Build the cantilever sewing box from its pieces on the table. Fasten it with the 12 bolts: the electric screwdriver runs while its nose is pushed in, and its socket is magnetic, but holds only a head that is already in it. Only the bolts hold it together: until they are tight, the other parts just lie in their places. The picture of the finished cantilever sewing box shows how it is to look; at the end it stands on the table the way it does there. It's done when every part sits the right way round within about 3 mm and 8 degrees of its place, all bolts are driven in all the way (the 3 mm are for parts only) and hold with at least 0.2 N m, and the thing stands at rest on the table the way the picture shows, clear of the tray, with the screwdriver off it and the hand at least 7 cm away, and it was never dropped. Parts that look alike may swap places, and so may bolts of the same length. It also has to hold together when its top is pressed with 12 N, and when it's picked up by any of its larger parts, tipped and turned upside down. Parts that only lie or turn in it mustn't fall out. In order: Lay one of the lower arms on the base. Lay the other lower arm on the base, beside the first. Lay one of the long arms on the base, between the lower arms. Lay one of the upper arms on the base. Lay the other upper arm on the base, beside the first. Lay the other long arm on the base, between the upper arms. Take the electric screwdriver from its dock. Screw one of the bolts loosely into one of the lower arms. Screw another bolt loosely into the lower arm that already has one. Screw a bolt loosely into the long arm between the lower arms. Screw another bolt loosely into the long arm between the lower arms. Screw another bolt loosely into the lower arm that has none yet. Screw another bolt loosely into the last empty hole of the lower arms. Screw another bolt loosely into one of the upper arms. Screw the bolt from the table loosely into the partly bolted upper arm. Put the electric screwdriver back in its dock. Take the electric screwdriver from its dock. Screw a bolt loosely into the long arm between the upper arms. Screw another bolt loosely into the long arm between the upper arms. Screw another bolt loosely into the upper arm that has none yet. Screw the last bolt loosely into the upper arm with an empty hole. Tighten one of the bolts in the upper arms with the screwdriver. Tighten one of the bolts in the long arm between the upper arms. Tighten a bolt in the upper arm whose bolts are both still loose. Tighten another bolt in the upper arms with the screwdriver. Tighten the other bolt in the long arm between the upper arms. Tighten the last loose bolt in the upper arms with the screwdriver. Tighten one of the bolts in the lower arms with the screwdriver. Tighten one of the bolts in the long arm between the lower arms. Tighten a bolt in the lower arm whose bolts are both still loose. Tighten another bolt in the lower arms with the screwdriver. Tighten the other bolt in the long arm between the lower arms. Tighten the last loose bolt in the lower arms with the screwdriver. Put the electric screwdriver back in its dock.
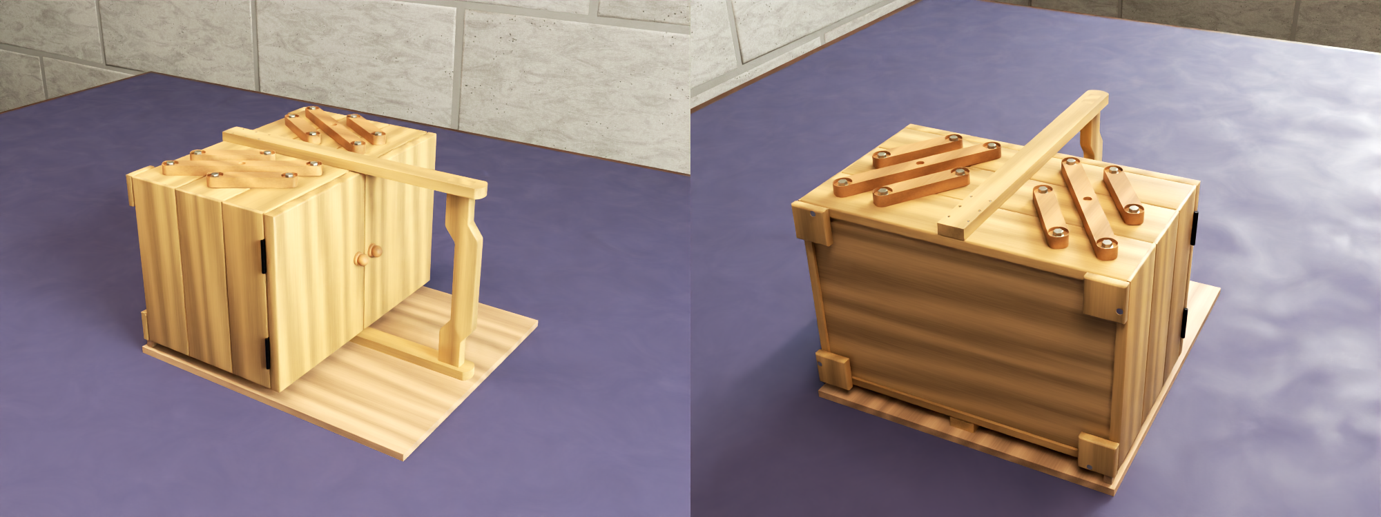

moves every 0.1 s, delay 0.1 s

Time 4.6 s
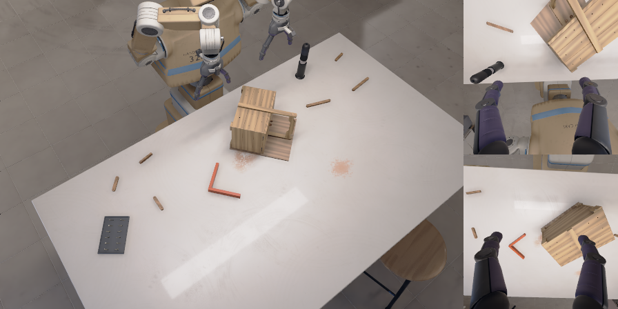C557 R480769496499600500582501557126t500426646i500574647e430707519 L543761542497600502419499441126t500575646i500426647e526704600

R499499501 L499499501
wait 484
R499495502e502497500 L500495502e501497499
R499487502e502490501 L499488502e500490499
R499480502e502483502 L498480502e500483499
R499476502e503478502 L498475502499500500500e500477500
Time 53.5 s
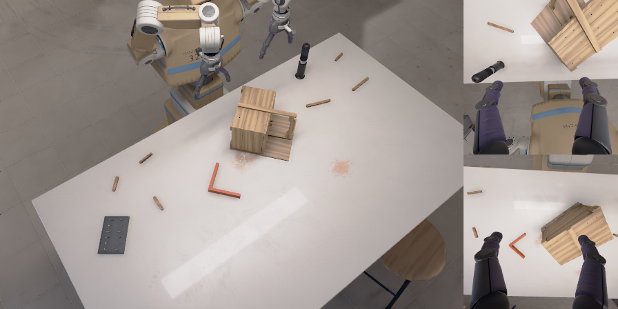C557 R480765496499600500582501557126t500426646i500574647e430703519 L543757542498600502420499441126t500575646i500426647e525700600

R500472501e503473502 L498469503499500499500e500472502
R500468501e503469501 L497464504498500499500e498467503
R500467501e503467499 L497462504499500499500e499464502
R500469501e503465496 L498463504500500499500e500462499
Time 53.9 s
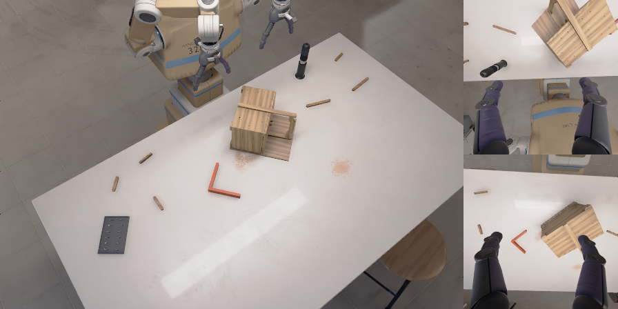C557 R480753496501600500582500557126t500426646i500574647e431692523 L542743543498600499420498441126t500575646i500426647e523688604

R500471500e503465493 L499466503501500499500e501462497
R500476500e502467490 L499471502e502464495
R501482500e502472489 L499478501e503468493
R501490501e502480488 L500487501503500500500e504477492
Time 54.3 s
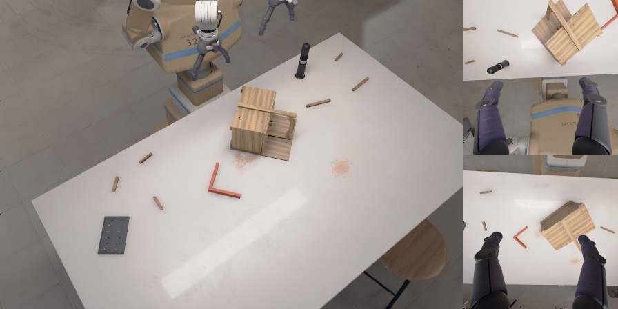C557 R480743496501600499582499557126t500426646i500574647e431684524 L541731544499600496419497441126t500575646i500426647e522680605

Re502488490 Le503486493
hold
hold
hold
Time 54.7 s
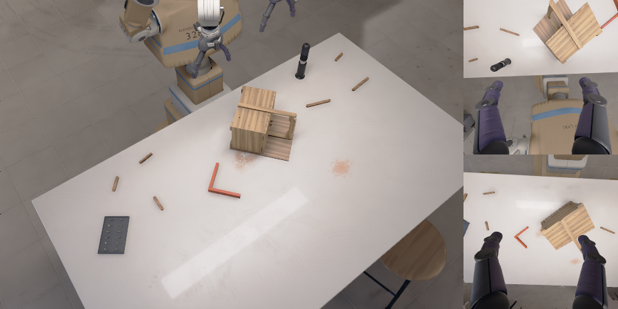C557 R481741496499600500582501557126t500426646i500574647e432679521 L541729544499600499419499441126t500575646i500426647e523674604

hold
L499499501
hold
hold
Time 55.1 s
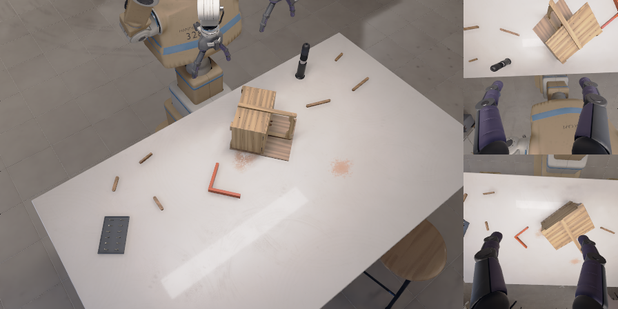C557 R480740496499600500582501557126t500426646i500574647e432679521 L541729544499600499419499441126t500575646i500426647e523674604

R499499501
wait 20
Rt500503500i500497500
R497503499t500512500i500488500
R495508495500502500500e493501492
R491517487500504500500t500510500i500489500
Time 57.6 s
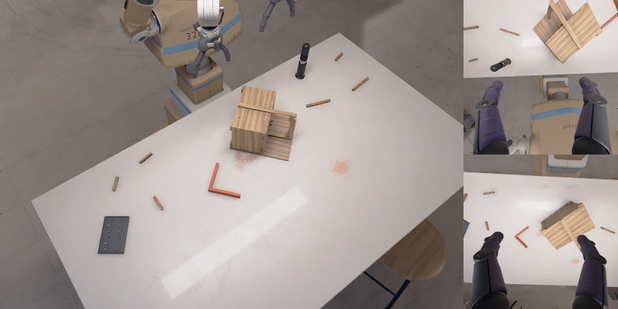C557 R480742495499600500582501557116t500433647i500566647e430679519 L541728544499600499419499441126t500575646i500426647e523674604

R487525480500505500500t500507499i500490499e484507476
R483532475500506499500t500506500i500489500
R480535472499507499500t500506500i500489500
R479537470499507500500t500506500i500488499
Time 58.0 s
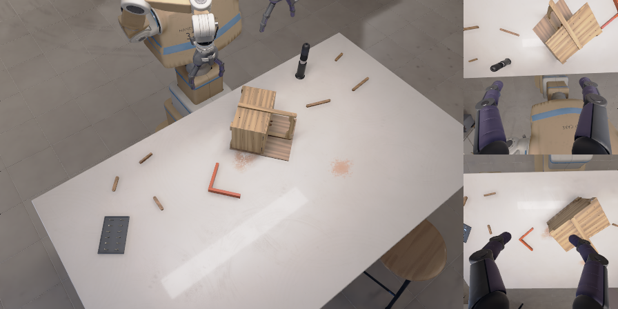C557 R475752487499600500586500551096t500442646i500555647e424682510 L541728544499600499419499441126t500575646i500426647e523674604

R481536471500507500500t500507500i500488495
R480538470500507500500t500507500i500488490
R479536470499507500500t500508500i500487485
R475535473499507500500t500508496i500489488
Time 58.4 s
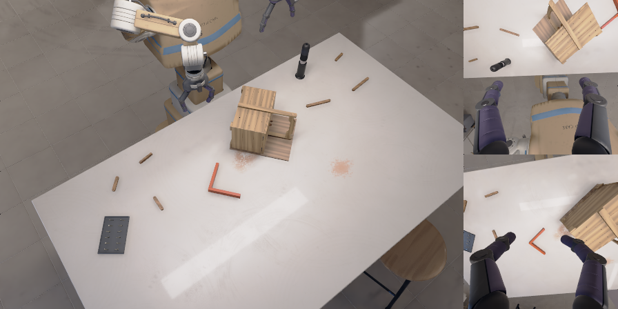C557 R466769474499600501591500541073t500450646i500540642e417691497 L541728544499600499419499441126t500575646i500426647e523674604

R471533476499507500500t500508493i500490493
R468530479499508500500t500508490i500490498
R464529480499508500500t500512487i500495499e474524484
R461526482499507500500t500511490i500495500
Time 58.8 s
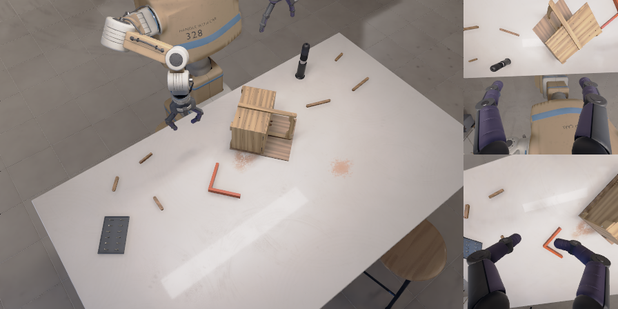C557 R451786461499600500596500529046t500462638i500525631e405703487 L541728544499600499419499441126t500575646i500426647e523674604

R459523483499507500500t500509494i500495500
R458522483499507500500t500506498
R458523483499507500500t500505500e472523494
R458523484499507500500t500505500e473527495
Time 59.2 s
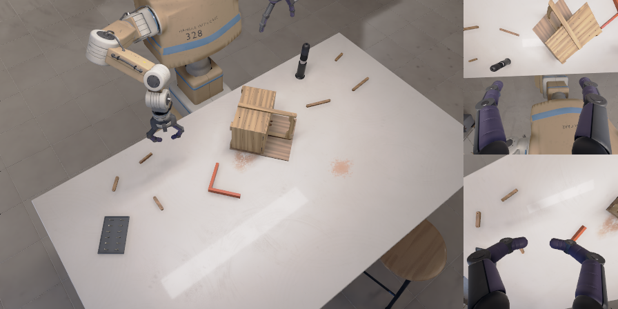C557 R435797454500600500598500520031t500473630i500521631e394710485 L541728544499600499419499441126t500575646i500426647e523674604

R456524484499507501500i500498499
R456524484499507501500t500506498i500493497e478524498
R459524483499507500500t500509496i500487493
R458524483500508500500t500510495i500485492e485524499
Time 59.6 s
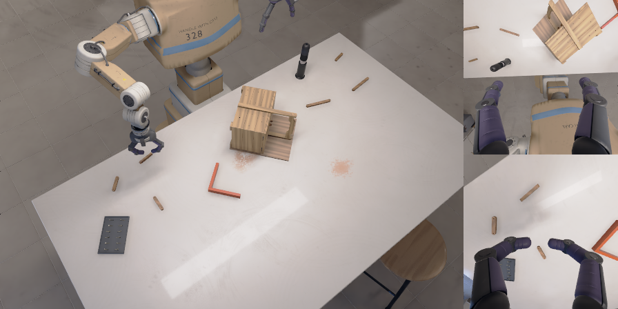C557 R416808447500600500600500509023t500478630i500518630e382721484 L541728544499600499419499441126t500575646i500426647e523674604

R456523484499508501500t500499502i500505503
R456522484499507501500e490522500
R456523483499507501500i500512506
R458525484499507500500
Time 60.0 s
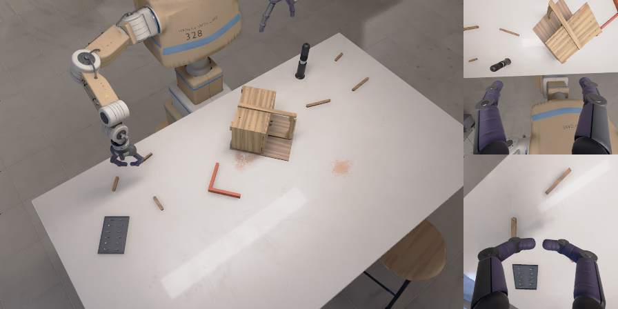C557 R396819439500600500600500498014t500482629i500513629e375730485 L541728544499600499419499441126t500575646i500426647e523674604

R462525485499506500500e505524496
R472527489499505500500 Le498502497
R486528495e510524495
R496522499499501501500
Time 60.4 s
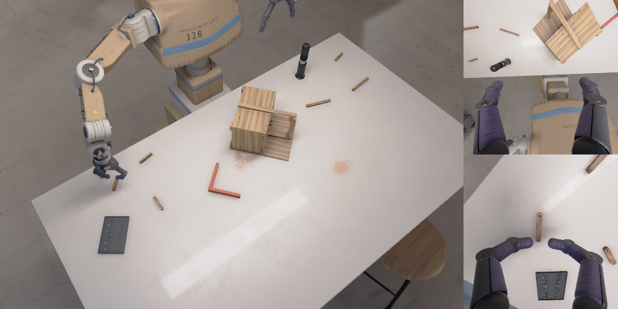C557 R380831433500600501599500488022t500480630i500519630e377740483 L541729543499600499419499441126t500575646i500426647e523675604

R499517501
R501508501
hold
hold
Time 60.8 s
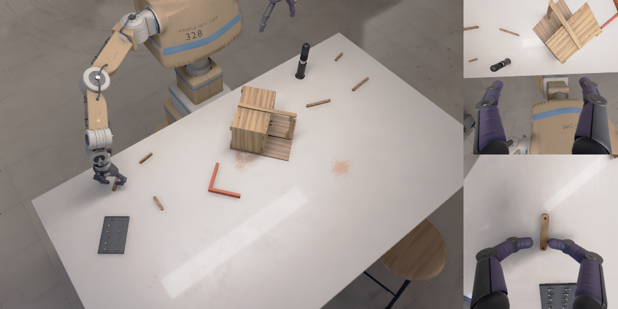C557 R378840432499600501599501487022t500480630i500519630e379746482 L541728544499600499419499441126t500575646i500426647e523674604

hold
hold
R501498502
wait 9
R501498502
R503499502
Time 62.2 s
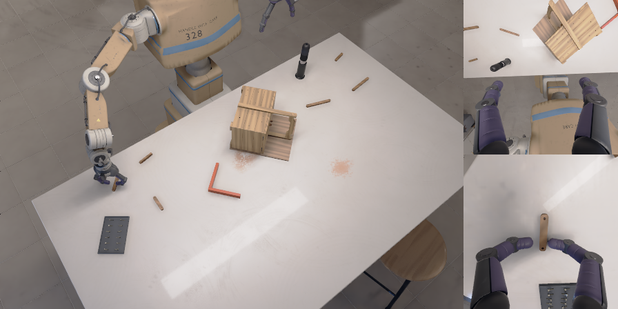C557 R378840432499600500599501487022t500480630i500519630e379746482 L541728544499600499419499441126t500575646i500426647e523674604

R505500503499499499500
R503501503
R500501503500500500500
R500502503
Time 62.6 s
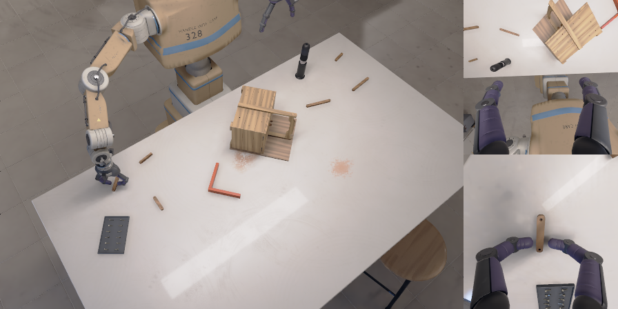C557 R380841433500600499599500488022t500480630i500519630e378746483 L541728544499600499419499441126t500575646i500426647e523674604

R500503502
R500503502
R500503502
R500502501
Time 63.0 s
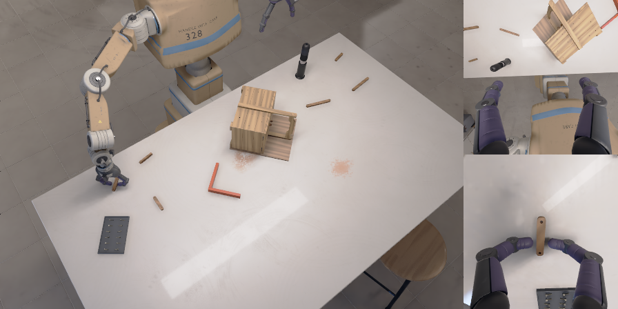C557 R380843433499600500599501488022t500480630i500519630e379747482 L541728544499600499419499441126t500575646i500426647e523674604

R500502502
R500498502
hold
hold
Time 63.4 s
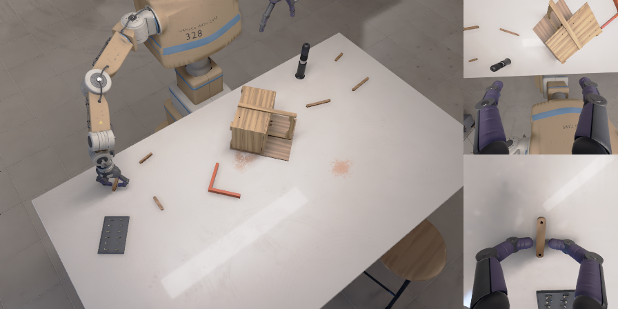C557 R380843433499600500599501488022t500480630i500519630e380748482 L541728544499600499419499441126t500575646i500426647e523674604

hold
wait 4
R500499503t500503500i500498500
R501500503t500506500i500495500
hold
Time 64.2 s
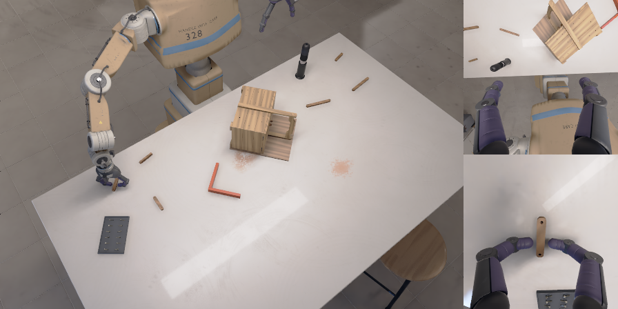C557 R380844433499600500599500488020t500482630i500518630e379748482 L541728544499600499419499441126t500575646i500426647e523674604

Ri500495500
Rt500502500i500496500
Rt500502501i500496501
Rt500500501i500499501
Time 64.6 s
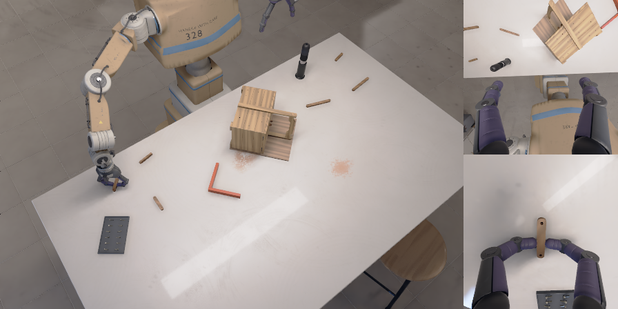C557 R380844433499600500599500488010t500486630i500513630e380748482 L541728544499600499419499441126t500575646i500426647e523674604

Rt500500499i500497498
Rt500504497i500492495
Rt500507495i500487492
Ri500489494
Rt500508497i500488495
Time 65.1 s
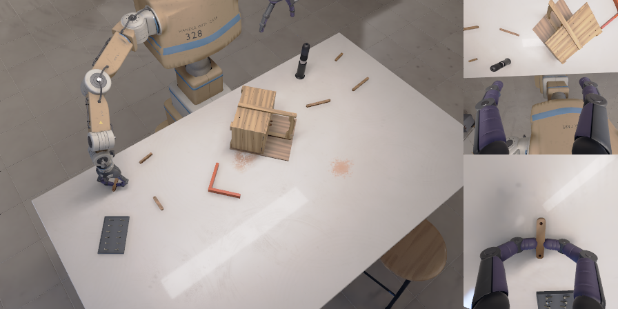C557 R380844433499600500599501488008t500487628i500511629e380748482 L541728543499600499419499441126t500575646i500426647e523674604

hold
hold
Ri500488494
Rt500508496
Ri500488493
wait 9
R500496502 L500500502t500491500i500510500
R500491501 L498502503498500502500t500488500i500512500
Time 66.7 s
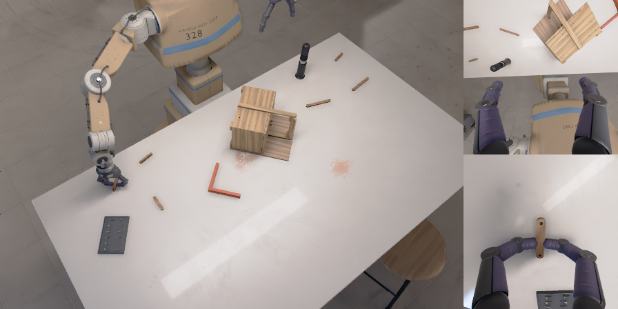C557 R380844433499600500599500488007t500487629i500511630e379748482 L541728544499600499419499441126t500574646i500426647e523674604

R502481502 L496505504496500505500t500489500i500511500
R507469506501499498500 L494509506494500508500t500492500i500511500
R516464511503498495500 L491514507493500510500t500493500i500511500
R528468518506496492500 L488516508491500512500i500511500
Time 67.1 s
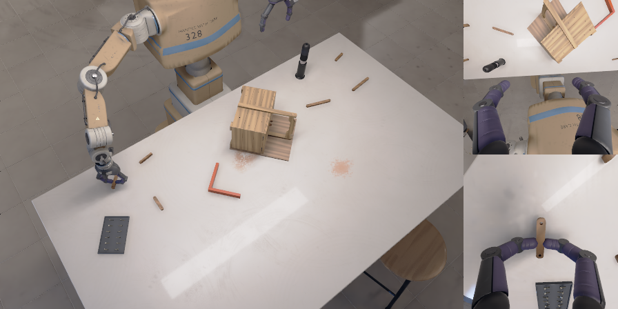C557 R381836433501600500599499489007t500487629i500511630e377743483 L539731544493600494420491441105t500561646i500439647e533674609

R536474522508494489500 L487517507490501513500t500494500i500511500
R540476524509493487500 L488516505490501514500t500494500i500511497
R541476526509493486500 L487517503490500514500t500493499i500511493
R542476527509493486500t500507496e501491500 L487516503490500514500t500492499i500512487
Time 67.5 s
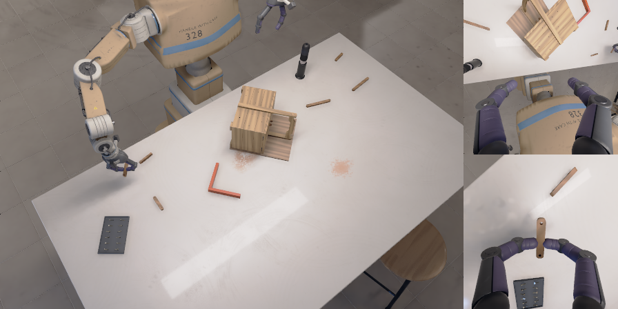C557 R398824443518598512598482497007t500488629i500511630e374738484 L532740546472594479424465445080t500553646i500456646e563685620

R543476528508493485500 L487516502489501515500t500492498i500512486e540535514
R542474530508493485500 L489516499489501515500t500492495i500511490
R541474529508494485500 L489515496490500514500t500492492i500511495
R539478527508494485500 L489518495490500514500t500490489i500510499
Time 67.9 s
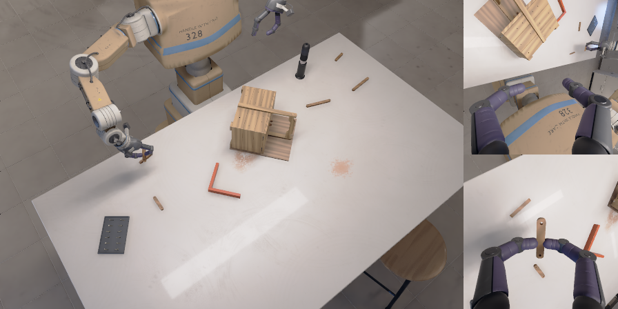C557 R415814453534591524593464504007t500488629i500511630e373734485 L527746545456583467432445452058t500544644i500469632e576696625

R540478526507494484500 L490517493490501514500t500488489i500505500
R542477527507494484500 L491516491490501515500t500490492i500505500
R541477526507495484500 L492514490490501514500t500493496i500504500
R541477527507495483500 L492514488489501514500t500495499
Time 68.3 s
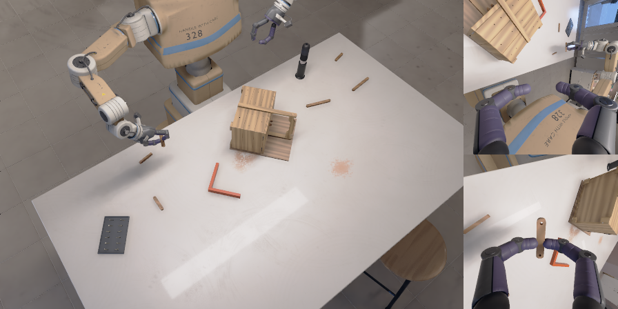C557 R436804465552577537581442507007t500488629i500511630e371736486 L521753540438564456448424462034t500529631i500478631e586713627

R540478527506495483500 L492514487489500514500t500495500
R541478526505496483500 L492515485490500514500t500493500
R542477525505496483500 L493515484490501514500t500495499i500503498
R541476526506496483500 L494514483489501514500t500493497i500509495
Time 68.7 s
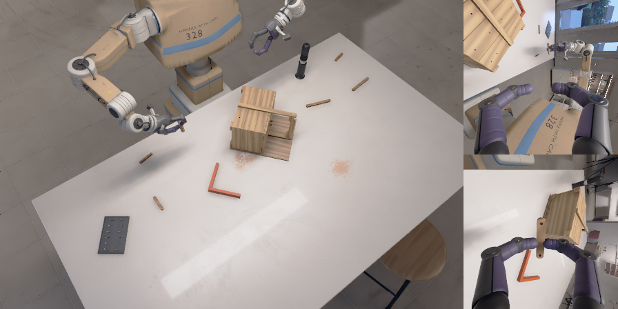C557 R452796475564562546567426507007t500488629i500511630e371739486 L518758534428546449463411473026t500523630i500481631e590724626

R541477527506497483500 L494514482489500514500t500491495i500515492
R543477527505497482500 L492515482490500514500t500493497i500511495
R543477526505498482500e512512495 L491514482490500514500t500503503i500493504
R542478527505498482500 L489514480490500513500
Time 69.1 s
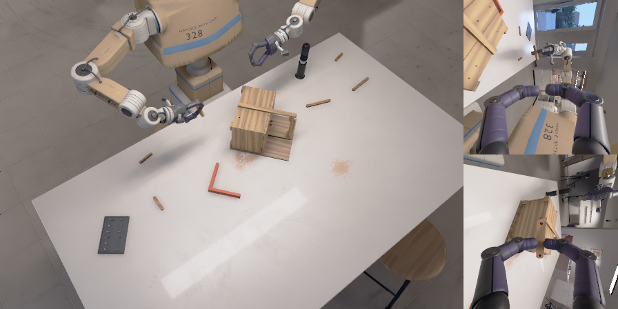C557 R474785487574539554544410505007t500488629i500511630e375745484 L514764525419519444485402489004t500514626i500493624e591742618

R541478528505499482500 L486512480492500511500
R541478529505499481500 L483507483494500508500
R540478527504500482500 L483503486496500504500e492512478
R537480524504500484500 L485501490498500502500
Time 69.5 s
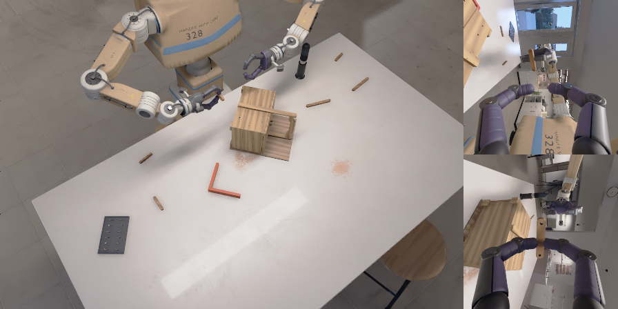C557 R490777497579518558522403500007t500488629i500511630e380750482 L509768517418502444498400499021t500520630i500482630e588752611

R532483519503500487500e526515496 L488499493
R523487514502501490500 L491498495
R513493509502501494500 L494499497
R505496505
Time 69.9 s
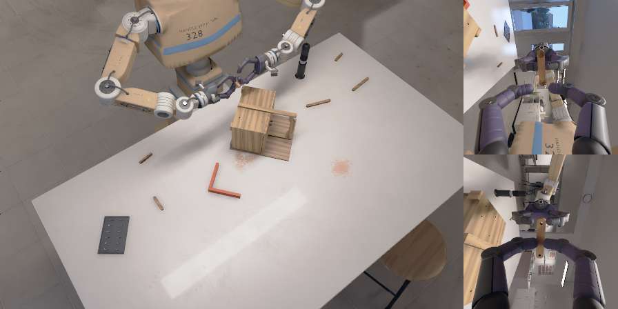C557 R505769505581500559503400497007t500488629i500511630e391757480 L503768513417500444500400500022t500520630i500482630e585753604

Rt500508496i500487493
R500499501
hold
hold
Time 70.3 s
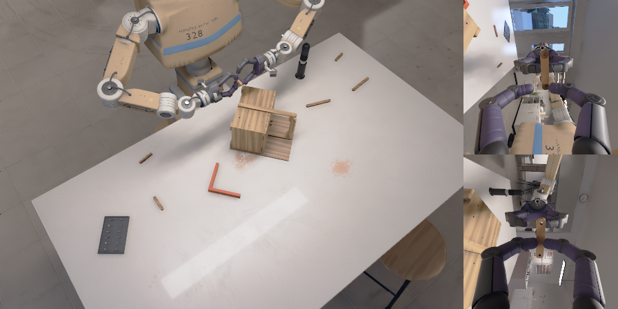C557 R506769506581499558501400496006t500488629i500511630e391758480 L503768512417500444500400500022t500520630i500482630e585753604

hold
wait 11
L500496500501501501500
L500492497502502501500
L498493495501502501500
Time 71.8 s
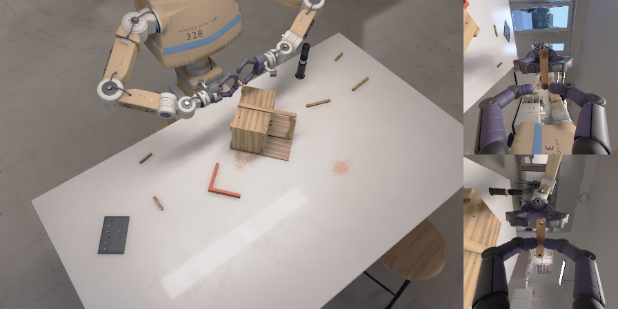C557 R506769506581499558501400496006t500488629i500511630e391758480 L503767512417500444501400499022t500520630i500482630e585752603

L494496495
L492498496
L492499497
L494499498
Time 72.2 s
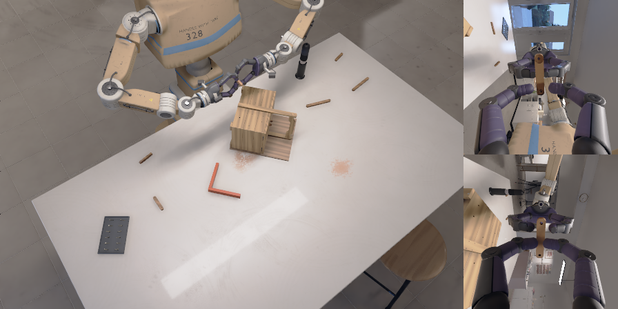C557 R506769506581499558501400496006t500488629i500511630e391758480 L500766509416499446502400498022t500520630i500482630e583753600

L496499499
hold
L499498501
L499498502
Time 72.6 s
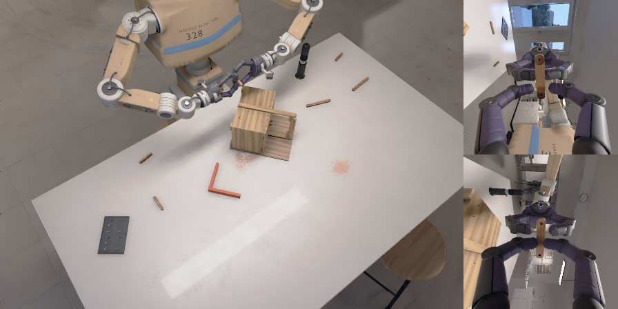C557 R506769506581498558501400496006t500488629i500511630e391758480 L499766508416499445502400498022t500520630i500482630e583753599

hold
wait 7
Lt500498499i500501500
Lt500494499i500505500
Lt500494500
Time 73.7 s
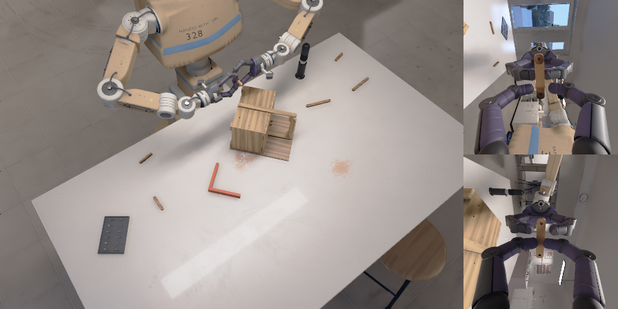C557 R506769506581498558501400496006t500488629i500511630e391758480 L499766509416499445502400499019t500518630i500483630e583753599

Li500505500
Lt500497500i500505500
Li500505500
Lt500502500i500501500
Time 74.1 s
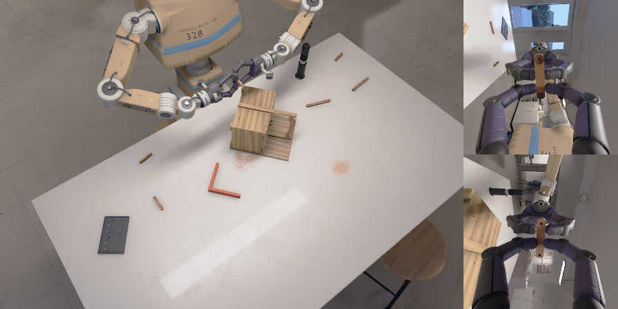C557 R506769506581498558501400496006t500488629i500511630e391758480 L499766509416499445502400498010t500514630i500487631e583753599

Ri500487492 Lt500498498i500505497
Lt500494496i500510493
Lt500492495i500513492
hold
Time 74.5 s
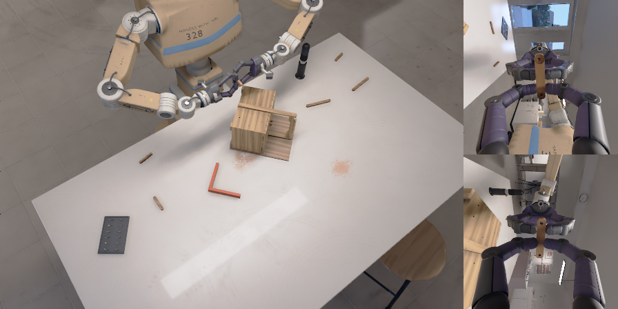C557 R506769506581499558501400496006t500488629i500511630e391758480 L499766509416499445502400498008t500513629i500488630e583753599

Lt500493496i500513493
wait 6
Rt500507497i500489494
Rt500502499i500496498
Rt500499500i500501500
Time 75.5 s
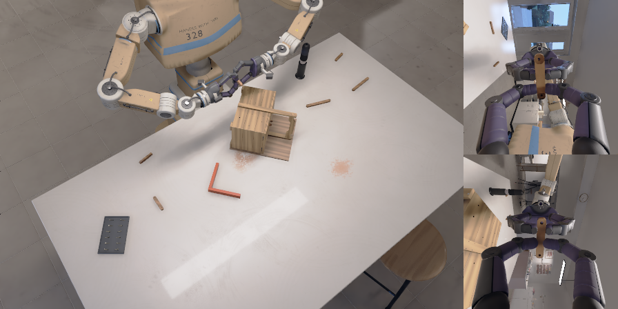C557 R506769506581499558501400496006t500488630i500511630e391758480 L499766509416499445502400499007t500513629i500489629e583753599

Rt500497500i500503500
Rt500495500i500504500
Rt500493501i500507500
Rt500495500
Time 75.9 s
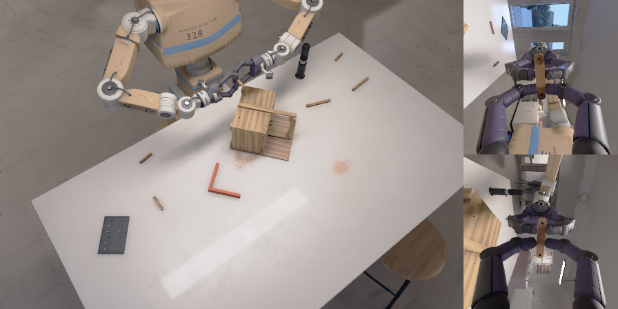C557 R506769506581499558501400496012t500485630i500514630e391758480 L499766509416499445502400499007t500513629i500489629e583753599

Rt500498500i500504500 Lt500492496
Ri500501500
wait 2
R498498500
R496498498
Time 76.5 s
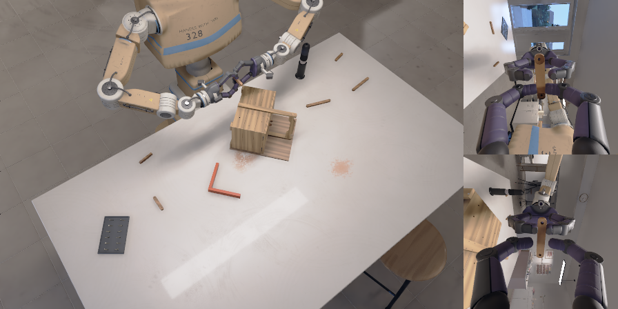C557 R506769506581498558501400496022t500480630i500519631e391758480 L499766509416499445502400499007t500512629i500489629e583753599

R491498495 Li500513494
R486498493
R481499490
R478499488 Li500513493
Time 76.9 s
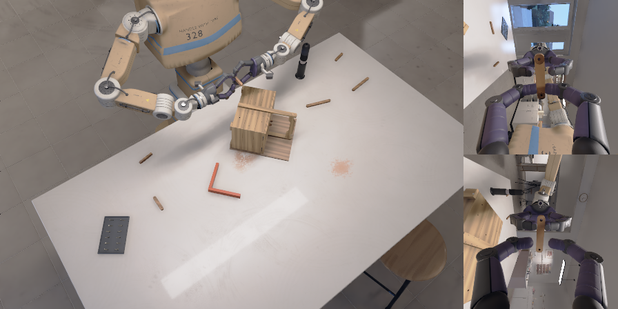C557 R501768503581499558501400496022t500480630i500519631e386757481 L499766509416499445502400499007t500512629i500489630e583753599

R485498491
hold
hold
hold
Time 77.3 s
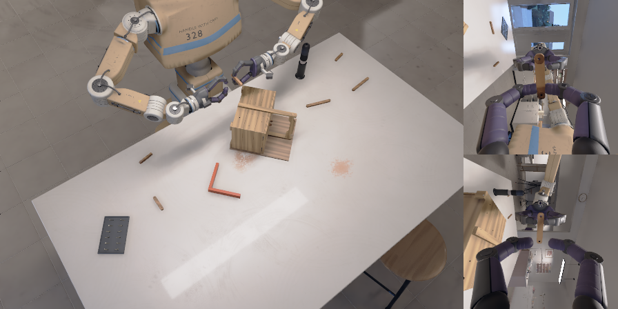C557 R496768499581499558501400496022t500480630i500519631e383756482 L499766509416499445502400498007t500512629i500489630e583753599

Li500513492
hold
hold
hold
hold
hold
Lt500493496
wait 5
R498499498499500502500 L502499503501500498500
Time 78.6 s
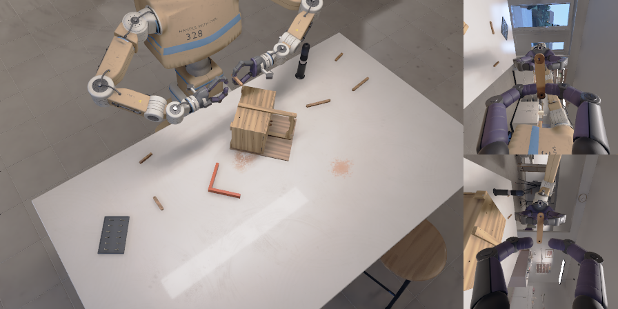C557 R496768499581498558501400496022t500480630i500519631e383756482 L499766509416499445502400499007t500512629i500489630e583753599

R497500493497500505500 L504501505504500495500
R494503486494500511500 L507503509508500491500
R491505477491500517500 L510505513511500486500
R490505473489501520500 L512506516514500483500
